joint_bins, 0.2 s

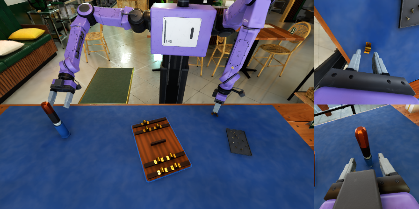R joints 43 99 105 100 -82 3 -8, 526 -558 160, 87 1 -50, 1 -100 0, 70. L joints 131 2 0 130 -36 -3 -80, 345 248 53, -1 0 -100, 90 -43 -1, 36. Torso joints 770. Base. Camera 989 -58 634, -74 -5 -68, -9 100 2

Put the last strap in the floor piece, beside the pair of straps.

127 128 129 128 129 128 127 189 125 128 127 126 128 129 128 98 128 128 128 128
